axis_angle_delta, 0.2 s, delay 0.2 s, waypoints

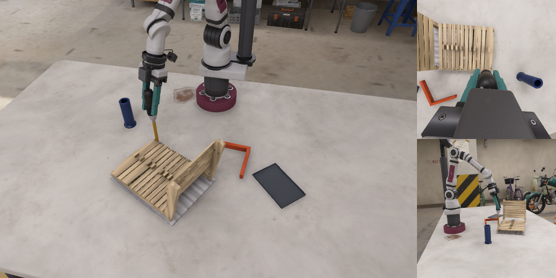R 337 -145 193, 26 -14 -96, -46 -89 1, 31. Camera 993 191 765, -69 -16 -70, -22 98 -1

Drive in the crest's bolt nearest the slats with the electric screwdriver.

position: -0.2 0.1 -0.1; rotation: 0.29 0.90 -0.32 0.1; gripper: 0.0
